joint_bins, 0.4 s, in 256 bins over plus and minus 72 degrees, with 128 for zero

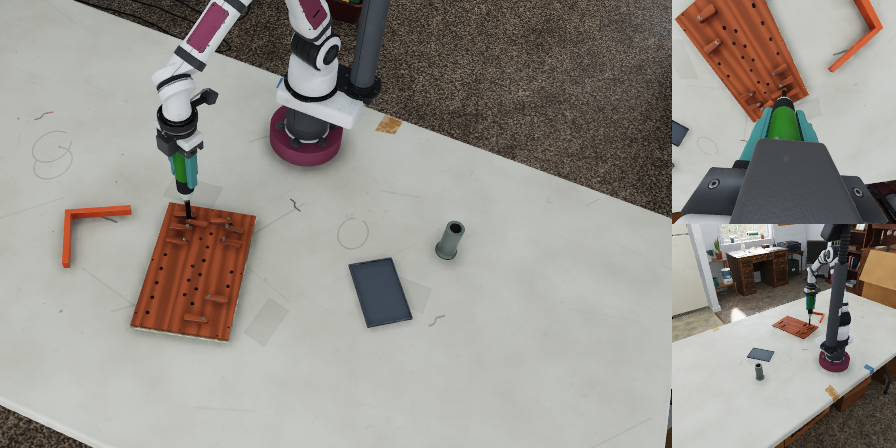R joints 19 18 109 -17 62 -17, 343 -121 179, 0 0 -100, -32 -95 0, 34. Camera 1062 356 1255, -56 -13 -82, -37 92 11

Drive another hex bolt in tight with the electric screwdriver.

128 129 129 129 126 129 1
